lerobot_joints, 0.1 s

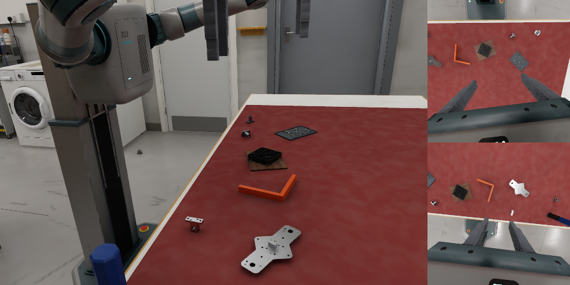R joints 109 49 -76 117 -65 109 -104, 476 -252 404, -1 0 -100, -4 -100 0, 60. L joints 105 27 -77 83 102 -111 67, 642 155 413, -1 0 -100, -14 99 1, 128. Torso joints 681. Base. Camera 672 -957 488, -28 88 -38, 96 27 -6
{"right_j1.pos": 109.0, "right_j2.pos": 49.4, "right_j3.pos": -75.7, "right_j4.pos": 116.9, "right_j5.pos": -64.6, "right_j6.pos": 109.0, "right_j7.pos": -104.1, "right_grip.pos": 47, "left_j1.pos": 105.2, "left_j2.pos": 27.1, "left_j3.pos": -77.1, "left_j4.pos": 82.5, "left_j5.pos": 101.6, "left_j6.pos": -111.3, "left_j7.pos": 66.9, "left_grip.pos": 100, "t1.pos": 680.6, "forward.pos": 0.0, "left.pos": 0.0, "turn_left.pos": 0.0}

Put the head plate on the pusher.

{"right_j1.pos": 109.7, "right_j2.pos": 53.1, "right_j3.pos": -85.3, "right_j4.pos": 117.8, "right_j5.pos": -69.8, "right_j6.pos": 101.9, "right_j7.pos": -106.8, "right_grip.pos": 47, "left_j1.pos": 109.6, "left_j2.pos": 29.1, "left_j3.pos": -84.3, "left_j4.pos": 82.8, "left_j5.pos": 105.8, "left_j6.pos": -106.7, "left_j7.pos": 77.7, "left_grip.pos": 100, "t1.pos": 679.4, "forward.pos": 0.0, "left.pos": -0.2, "turn_left.pos": 0.0}
